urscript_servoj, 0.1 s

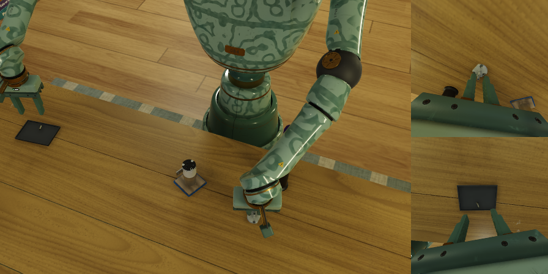R joints 79 63 -111 65 -99 66 -36, 452 -532 83, 0 0 -100, 33 -95 0, 50. L joints 77 14 -118 41 137 -79 63, 514 185 36, -25 -7 -97, 31 -95 -1, 16. Torso joints 384. Base. Camera 1075 285 989, -60 -25 -76, -37 93 -1
servoj([1.3874, 1.0914, -1.9319, 1.1261, -1.7220, 1.1433, -0.6331]) # right
rq_move(140) # right
servoj([1.3393, 0.2370, -2.0575, 0.7240, 2.3833, -1.3798, 1.1066]) # left
rq_move(218) # left
set_torso([0.384])
set_base([0.000, 0.000, 0.0000])

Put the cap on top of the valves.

servoj([1.3211, 0.2280, -2.0536, 0.7002, 2.3778, -1.3730, 1.0930]) # left
